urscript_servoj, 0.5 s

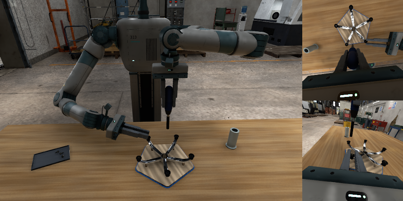R joints 23 36 -44 108 -80 40 -59, 530 4 78, 17 96 -23, 98 -17 0, 15. L joints 92 30 -83 113 -86 97 -97, 532 101 236, 0 0 -100, 0 -100 0, 31. Torso joints 683. Camera 1173 22 586, -89 1 -46, 2 100 -1
servoj([0.4099, 0.6265, -0.7740, 1.8786, -1.4013, 0.6916, -1.0383]) # right
rq_move(224) # right
servoj([1.6012, 0.5296, -1.4469, 1.9725, -1.4946, 1.6932, -1.6921]) # left
rq_move(194) # left
set_torso([0.683])

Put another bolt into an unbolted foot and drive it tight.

servoj([0.4197, 0.6342, -0.7940, 1.8760, -1.4126, 0.6858, -1.0255]) # right
servoj([1.5885, 0.3838, -1.4889, 1.9069, -1.5314, 1.6488, -1.6160]) # left
rq_move(225) # left
